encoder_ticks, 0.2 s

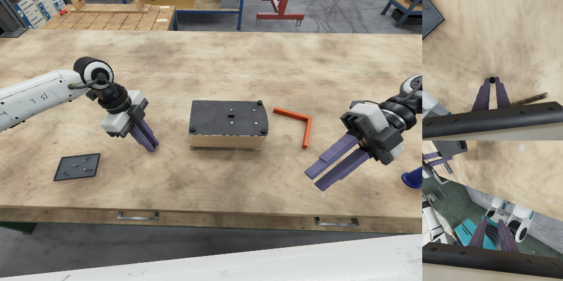R joints 85 78 -106 100 -35 84 24, 292 -252 891, -41 76 -50, -45 -65 -62, 30. L joints 71 37 -83 84 -91 78 -67, 493 148 777, -9 -24 -97, 93 -37 1, 15. Torso joints 316. Base. Head -5 55. Camera 142 -7 1275, 58 -5 -82, -9 -100 0
3016,2938,839,3190,1650,3002,2322,30,2861,2472,1105,3005,1017,2940,1283,15,316,0,0,2048,1989,2670

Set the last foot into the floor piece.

3016,2939,839,3190,1650,3002,2321,30,2877,2474,1112,3013,1026,2957,1294,10,316,0,0,2048,1989,2670
